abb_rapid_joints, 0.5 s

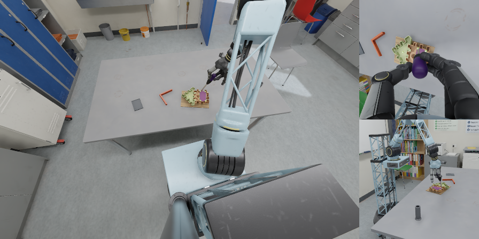R joints 21 34 -15 104 37 53 41, 650 -259 206, 14 33 -93, -14 -93 -34, 27, tips 0 -25 175, 30 10 177, 0 25 177, -30 95 176. Torso joints 503. Base. Camera 3 185 877, 47 -13 -88, -26 -96 0
MoveAbsJ [21.2,34.0,-14.5,104.5,36.8,52.6,40.6], vmax, fine, tool0;
g_MoveTo 26.6;
Set_thumb [0.0,-25.3,175.1];
Set_index [30.3,9.9,177.4];
Set_middle [0.0,24.7,176.8];
Set_ring [-30.3,94.8,176.0];
Set_torso [503.3];
Set_base [0.0,0.0,0.0];

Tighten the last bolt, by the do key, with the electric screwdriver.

MoveAbsJ [6.6,30.0,-19.5,106.9,14.4,44.2,65.8], vmax, fine, tool0;
g_MoveTo 11.8;
Set_thumb [0.0,-1.8,165.4];
Set_index [30.3,-3.6,171.6];
Set_middle [0.0,1.7,167.9];
Set_ring [-30.3,94.5,176.1];
